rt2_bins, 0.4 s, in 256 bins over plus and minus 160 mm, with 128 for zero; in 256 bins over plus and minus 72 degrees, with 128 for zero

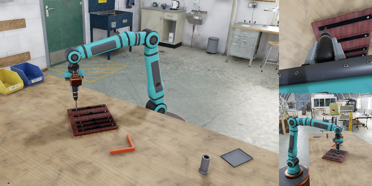R 649 -303 177, 0 0 -100, -81 59 0, 32. Base. Camera 1671 808 858, -77 -47 -43, -54 84 5

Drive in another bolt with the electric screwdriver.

0 128 129 123 128 128 128 255 128 128 128
